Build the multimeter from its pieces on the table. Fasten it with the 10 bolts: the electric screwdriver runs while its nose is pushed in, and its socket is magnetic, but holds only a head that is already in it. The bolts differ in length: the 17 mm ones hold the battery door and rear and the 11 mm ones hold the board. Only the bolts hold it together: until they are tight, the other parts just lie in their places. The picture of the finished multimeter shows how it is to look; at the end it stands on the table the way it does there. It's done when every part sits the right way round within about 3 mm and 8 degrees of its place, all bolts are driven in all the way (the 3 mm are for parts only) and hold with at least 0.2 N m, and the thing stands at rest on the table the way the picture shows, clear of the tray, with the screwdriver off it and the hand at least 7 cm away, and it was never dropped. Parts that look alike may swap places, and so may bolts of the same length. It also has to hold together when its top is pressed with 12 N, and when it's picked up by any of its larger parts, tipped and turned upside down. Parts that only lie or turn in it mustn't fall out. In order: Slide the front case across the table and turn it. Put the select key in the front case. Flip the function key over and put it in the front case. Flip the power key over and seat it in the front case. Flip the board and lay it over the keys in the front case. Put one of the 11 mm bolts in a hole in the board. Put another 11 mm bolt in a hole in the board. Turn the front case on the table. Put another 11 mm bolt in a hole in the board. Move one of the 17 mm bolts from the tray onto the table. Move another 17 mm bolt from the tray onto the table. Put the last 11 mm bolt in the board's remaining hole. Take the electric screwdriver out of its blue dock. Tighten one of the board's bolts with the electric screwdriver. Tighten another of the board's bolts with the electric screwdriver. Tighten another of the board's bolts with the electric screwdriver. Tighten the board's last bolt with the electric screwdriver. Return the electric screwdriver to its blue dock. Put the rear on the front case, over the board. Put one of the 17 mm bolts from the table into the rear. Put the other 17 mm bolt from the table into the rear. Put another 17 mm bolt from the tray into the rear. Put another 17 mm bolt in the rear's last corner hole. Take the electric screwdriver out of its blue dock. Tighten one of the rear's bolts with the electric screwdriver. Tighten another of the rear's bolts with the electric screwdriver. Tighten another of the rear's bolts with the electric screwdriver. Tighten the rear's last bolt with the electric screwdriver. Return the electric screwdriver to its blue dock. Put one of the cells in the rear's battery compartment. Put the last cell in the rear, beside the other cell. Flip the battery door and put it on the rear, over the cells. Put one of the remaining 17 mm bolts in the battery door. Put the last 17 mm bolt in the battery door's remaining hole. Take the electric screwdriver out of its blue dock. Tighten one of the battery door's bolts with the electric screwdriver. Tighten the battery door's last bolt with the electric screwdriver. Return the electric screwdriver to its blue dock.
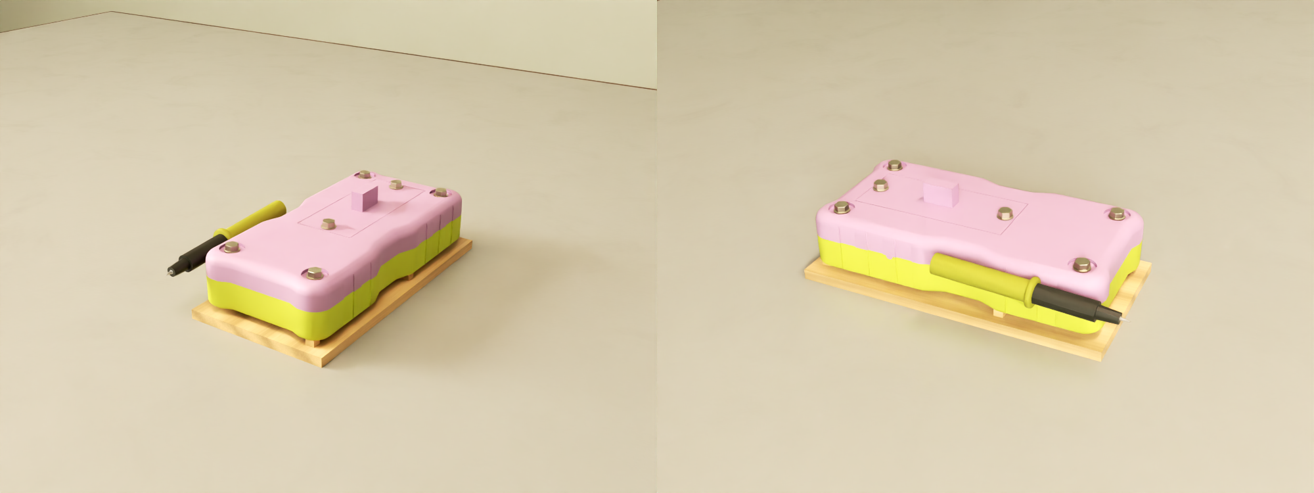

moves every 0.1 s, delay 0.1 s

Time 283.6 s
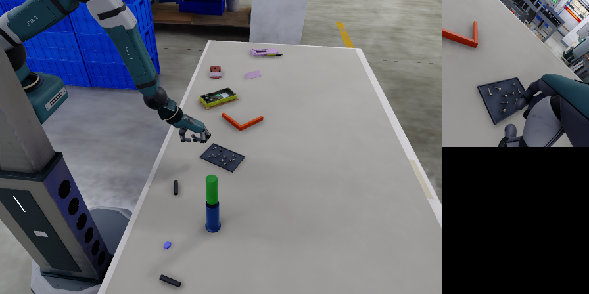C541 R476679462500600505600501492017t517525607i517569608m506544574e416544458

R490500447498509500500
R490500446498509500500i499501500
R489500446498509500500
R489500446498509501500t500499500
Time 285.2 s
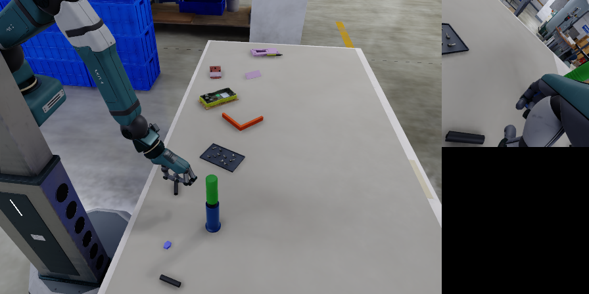C541 R466679411500600499594500465019t517523607i517570608m506544574e410543430

B442500501
B438500501
B437500500
B441500500
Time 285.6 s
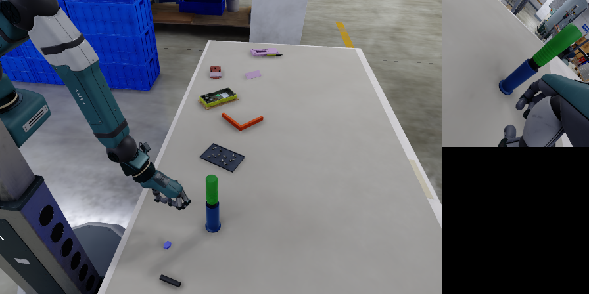C541 R462679387500600499594500465019t517523607i517570608m506544574e406543408

B449500500
B460500501
B473500500
hold
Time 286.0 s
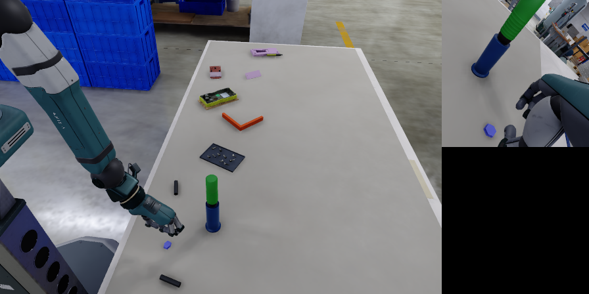C541 R459679367500600500594500465019t517523607i517570608m506544574e403543387

hold
hold
hold
hold
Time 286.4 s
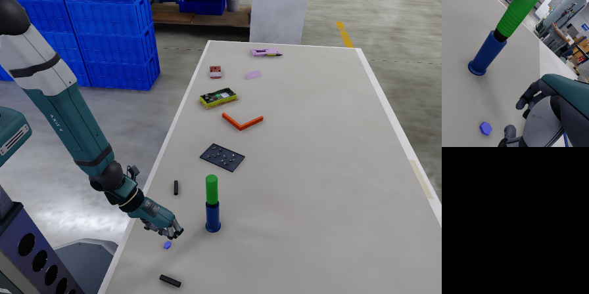C541 R459679366500600499594500465019t517523607i517570608m506544574e403543384

hold
hold
hold
hold
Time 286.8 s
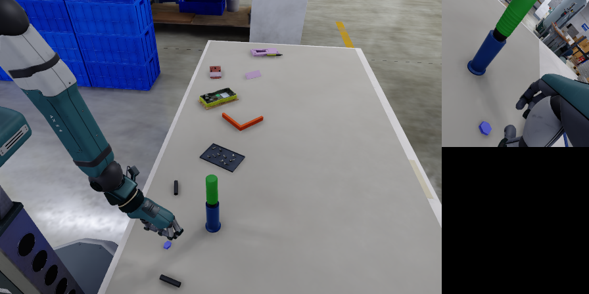C541 R459679366500600499594500465019t517523607i517570608m506544574e403543384

hold
hold
R500504500
R499513499
R498517499
